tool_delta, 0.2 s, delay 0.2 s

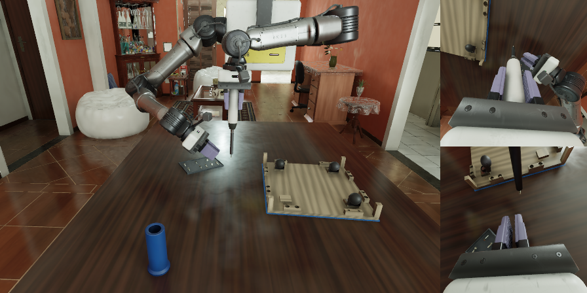R -20 376 831, 78 60 -15, -19 0 -98, 9. L 41 198 801, -1 100 -3, -100 -1 -1, 30. Base. Camera 466, 0 39 92, 100 -1 0

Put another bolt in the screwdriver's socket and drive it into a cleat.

R497473481497442505501 L549427501500500502471
